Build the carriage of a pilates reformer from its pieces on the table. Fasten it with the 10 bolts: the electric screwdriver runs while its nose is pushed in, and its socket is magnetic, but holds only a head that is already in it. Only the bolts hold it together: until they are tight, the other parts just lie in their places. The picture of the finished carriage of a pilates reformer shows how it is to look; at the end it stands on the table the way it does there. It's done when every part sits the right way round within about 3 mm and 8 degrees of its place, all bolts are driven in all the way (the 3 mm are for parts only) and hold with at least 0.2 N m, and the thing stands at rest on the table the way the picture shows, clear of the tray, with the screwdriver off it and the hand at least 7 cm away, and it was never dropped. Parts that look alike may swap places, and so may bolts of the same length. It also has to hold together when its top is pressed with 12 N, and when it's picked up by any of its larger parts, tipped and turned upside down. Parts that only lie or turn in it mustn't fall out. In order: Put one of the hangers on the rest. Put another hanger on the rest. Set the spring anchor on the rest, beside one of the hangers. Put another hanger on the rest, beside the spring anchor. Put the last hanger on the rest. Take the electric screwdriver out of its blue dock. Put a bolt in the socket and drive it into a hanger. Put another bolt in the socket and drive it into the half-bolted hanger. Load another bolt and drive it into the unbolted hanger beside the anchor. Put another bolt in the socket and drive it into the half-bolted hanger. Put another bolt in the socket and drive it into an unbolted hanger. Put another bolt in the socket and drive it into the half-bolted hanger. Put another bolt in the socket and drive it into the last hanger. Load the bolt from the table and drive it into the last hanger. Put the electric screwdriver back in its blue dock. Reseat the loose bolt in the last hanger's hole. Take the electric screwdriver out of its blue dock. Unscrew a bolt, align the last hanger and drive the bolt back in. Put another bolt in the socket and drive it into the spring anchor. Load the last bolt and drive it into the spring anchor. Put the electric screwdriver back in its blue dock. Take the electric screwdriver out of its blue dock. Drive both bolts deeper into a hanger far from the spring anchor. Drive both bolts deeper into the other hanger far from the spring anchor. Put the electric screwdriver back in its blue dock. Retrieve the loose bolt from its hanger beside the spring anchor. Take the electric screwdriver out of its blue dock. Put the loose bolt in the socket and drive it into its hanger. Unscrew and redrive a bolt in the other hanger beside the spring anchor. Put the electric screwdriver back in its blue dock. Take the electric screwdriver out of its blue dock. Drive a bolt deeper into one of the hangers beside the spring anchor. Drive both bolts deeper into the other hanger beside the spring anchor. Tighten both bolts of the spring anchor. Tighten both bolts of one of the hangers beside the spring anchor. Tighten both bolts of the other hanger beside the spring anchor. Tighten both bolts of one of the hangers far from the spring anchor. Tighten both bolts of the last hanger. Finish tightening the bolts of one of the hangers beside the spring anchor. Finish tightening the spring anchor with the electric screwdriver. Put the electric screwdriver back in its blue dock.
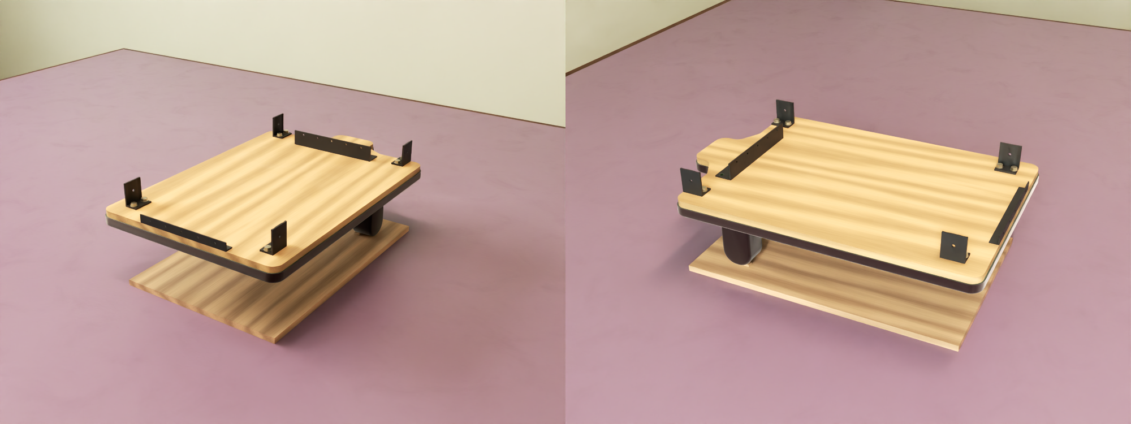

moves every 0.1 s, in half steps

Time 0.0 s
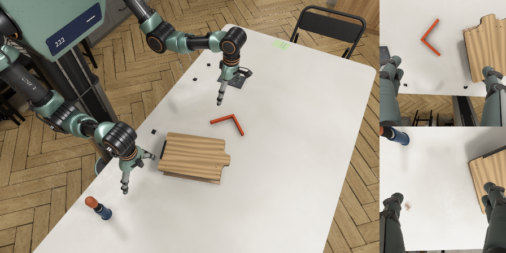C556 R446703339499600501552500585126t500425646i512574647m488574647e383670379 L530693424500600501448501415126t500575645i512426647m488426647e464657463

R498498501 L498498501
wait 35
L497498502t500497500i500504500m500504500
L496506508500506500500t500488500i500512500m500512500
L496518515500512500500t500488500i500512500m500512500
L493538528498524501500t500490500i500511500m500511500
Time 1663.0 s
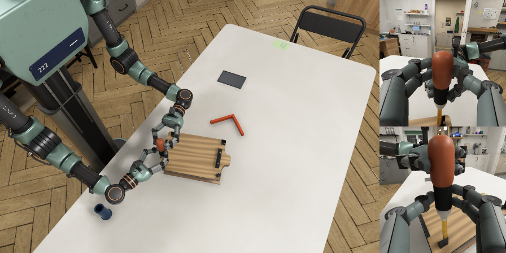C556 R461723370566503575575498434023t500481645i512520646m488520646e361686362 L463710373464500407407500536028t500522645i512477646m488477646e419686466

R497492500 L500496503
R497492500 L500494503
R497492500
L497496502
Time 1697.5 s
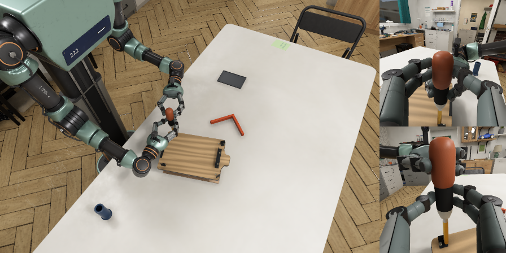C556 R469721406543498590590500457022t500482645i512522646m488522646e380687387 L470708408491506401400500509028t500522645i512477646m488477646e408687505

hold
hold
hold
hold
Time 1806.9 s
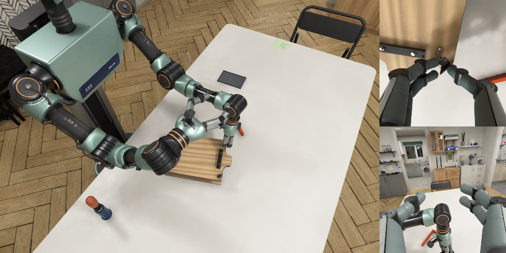C556 R513646369566500575575502434056t500463646i512536647m488536647e419694356 L530746395493600493508508599014t500516645i512485646m488485646e470693447

L497496502500476500500
L497498502500476500500
L497498502500476500500
L497496502499474498500
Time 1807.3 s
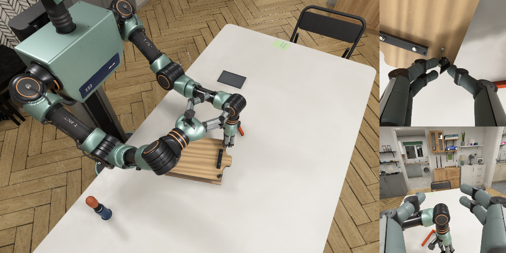C556 R513646369566500575575502434056t500463646i512536647m488536647e419694356 L530746395494600492491507599014t500516645i512485646m488485646e470694447

L497496502499474498500
L497498502500476500500
L496498501498476501500
L496498501498476501500
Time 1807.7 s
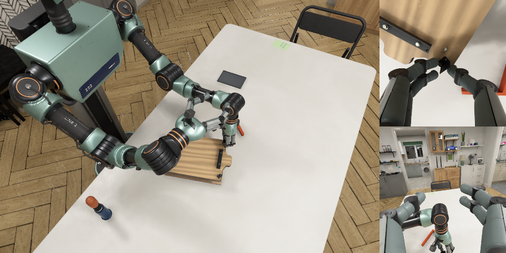C556 R513646369566500575575502434056t500463646i512536647m488536647e419694356 L529746395496599491474508596014t500516645i512485646m488485646e468696447

L497498502500476500500
L497498502500476500500
L497498502500480500500
L497498502500482500500
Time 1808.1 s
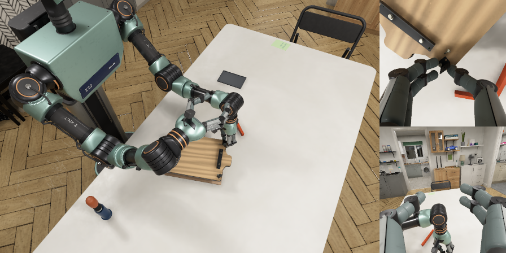C556 R513646369566500575575502434056t500463646i512536647m488536647e419694356 L529746395497599490458508591014t500516645i512485646m488485646e467697448

L498498501500484500500
L496498501500484500500
L497496502500484500500
L497498502500486500500
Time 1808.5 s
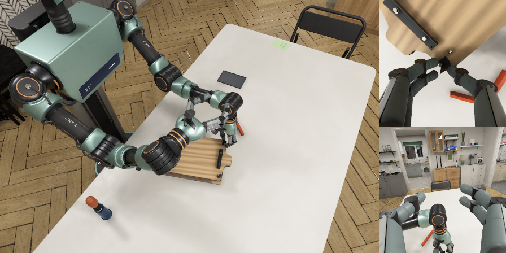C556 R513646369566500575575502434056t500463646i512536647m488536647e419694356 L529746395498599490448508585014t500516645i512485646m488485646e467698448

L498498501500488500500
L497498502500492500500
L498496504500494500500
L498492504
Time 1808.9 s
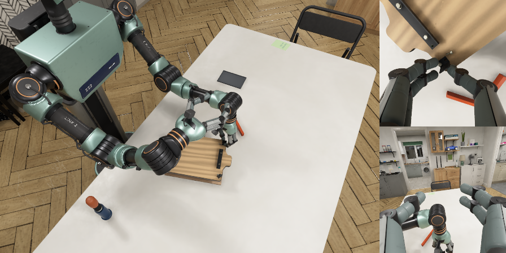C556 R513646369566500575575502434056t500463646i512536647m488536647e419694356 L529746395499599490443508581014t500516645i512485646m488485646e466698448

L498482504
L498472504
L498462504
L498458501
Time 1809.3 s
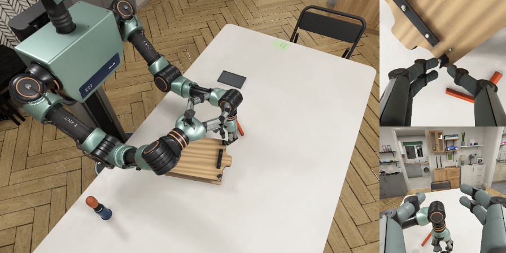C556 R513646369566500575575502434056t500463646i512536647m488536647e419694356 L529741395499599490442508581014t500516645i512485646m488485646e466698448

L497466502
L498476501
hold
L498494501
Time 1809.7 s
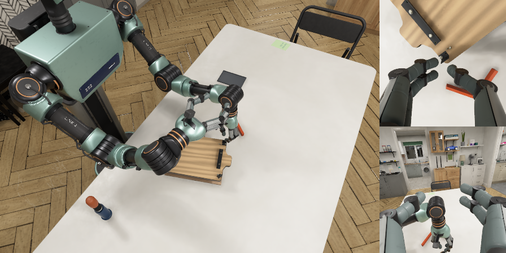C556 R513646369566500575575502434056t500463646i512536647m488536647e419694356 L529736395499599490442508581014t500516645i512485646m488485646e467697447

hold
hold
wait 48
B498497500
B491487500
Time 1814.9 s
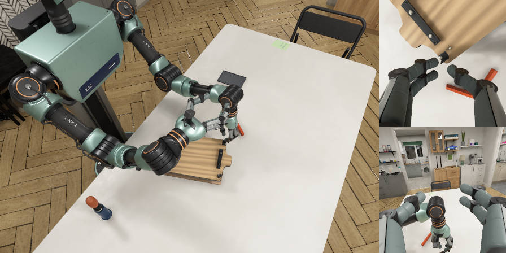C556 R513646369566501575575502434056t500463646i512536647m488536647e419694356 L529736395499599490442508581014t500516645i512485646m488485646e467697447

B482474500
B474462500
B470454500
B468452500
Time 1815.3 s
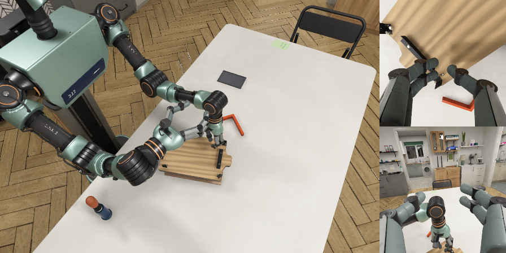C556 R495646360566500575575502434056t500463646i512536647m488536647e404694349 L511736387499599490442508581014t500516645i512485646m488485646e452697440

B470455500
B476464499
B485477500
hold
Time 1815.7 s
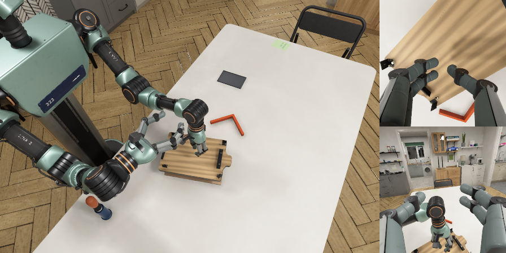C556 R480646352566500575575502434056t500463646i512536647m488536647e388694341 L496736379500600490442508581014t500516645i512485646m488485646e436696431

hold
hold
hold
hold
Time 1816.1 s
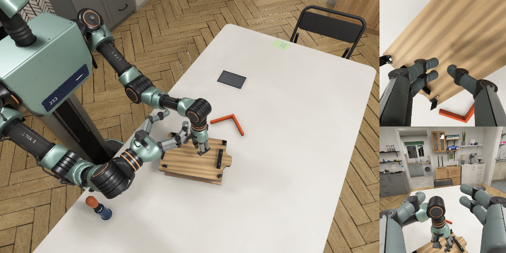C556 R483646354566501575575502434056t500463646i512536647m488536647e388694341 L499737380499599490442508581014t500516645i512485646m488485646e436696432

hold
hold
hold
hold
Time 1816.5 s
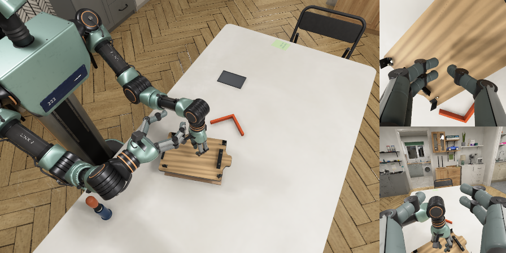C556 R482646353566500575575502434056t500463646i512536647m488536647e388694341 L498736380499599490442508581014t500516645i512485646m488485646e436697431

hold
hold
hold
hold
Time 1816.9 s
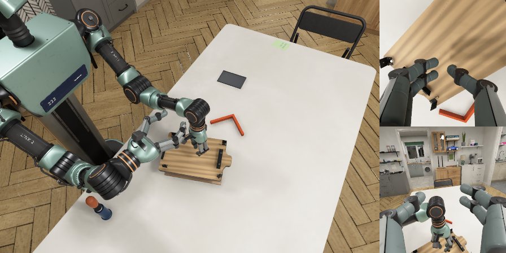C556 R482646353566500575575502434056t500463646i512536647m488536647e388694341 L498736380499599490442508581014t500516645i512485646m488485646e436697432

hold
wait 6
L504498505499502498500t500496500i500504500m500504500
L513498510498506494500
L529500519495514486500t500499500i500500501m500500501
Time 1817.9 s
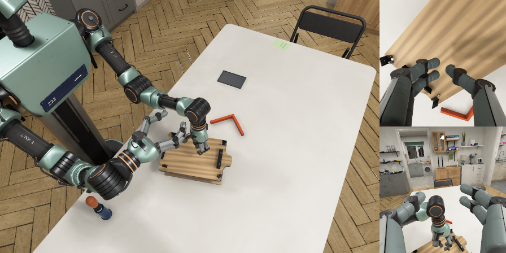C556 R482646353566500575575502434056t500463646i512536647m488536647e388694341 L500736381501599489445510583008t500513645i512488646m488488646e436697432

L544500530489524478500t500493497i500505498m500504498
L559504539489530471500t500487494i500509496m500509496
L572508547490536463500t500485493i500512495m500512495
L573516545491538462500t500491496i500508497m500508497
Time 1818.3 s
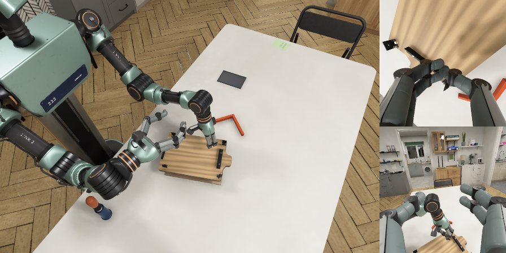C556 R482646353566500575575502434056t500463646i512536647m488536647e388694341 L513738388519596479469526591000t500503641i512495643m488495643e437702440

L563518541494536462500t500509504i500495503m500495503
L545516531496528468500
L529512523498518477500t500508504
L515506514500510487500
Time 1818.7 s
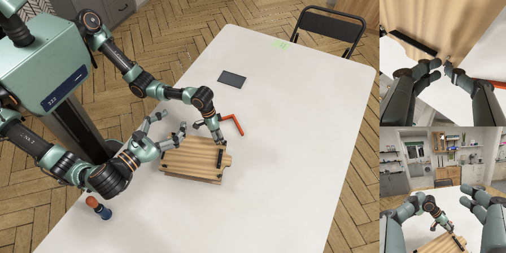C556 R482646354566500575575502434056t500463646i512536647m488536647e388694341 L522741394533590472491532594004t500511645i512490646m488490646e436707448

L505500506501504494500
hold
hold
hold
hold
L498498501
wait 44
L496502501
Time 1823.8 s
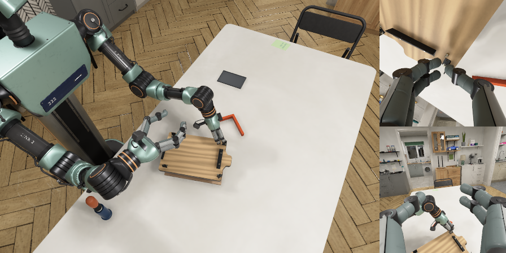C556 R482646353566500575575502434056t500463646i512536647m488536647e388694341 L523741394534590473492532595005t500512646i512490646m488490646e436707449

L496506501
L494512499
L493514500
L494516499
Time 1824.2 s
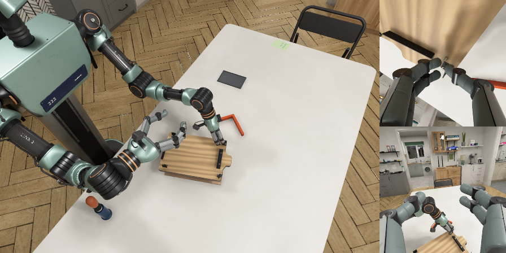C556 R482646353566500575575502434056t500463646i512536647m488536647e388694341 L522744394533590473492532595005t500512646i512490646m488490646e435708449

L497512500
L502510499
L502508499
L500504500
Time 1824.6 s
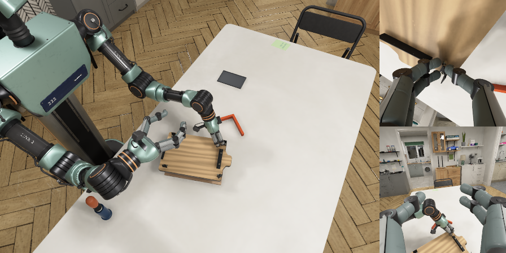C556 R482646353566500575575502434056t500463646i512536647m488536647e388694341 L522747394534590473492532595005t500512646i512490646m488490646e435708449

hold
L498500501t500497500i500502500m500502500
Lt500495500i500505500m500505500
Lt500495500
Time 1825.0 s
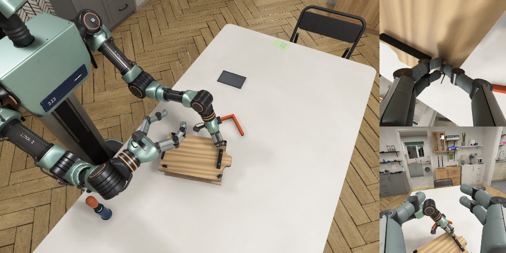C556 R482646354566500575575502434056t500463646i512536647m488536647e388694341 L522747394533590473492532595001t500509645i512491647m488491647e435708449

L498498501499500498500t500496500i500505500m500505500
Lt500497499i500502499m500502499
Lt500497499i500502499m500502499
L498500501i500502499m500502499
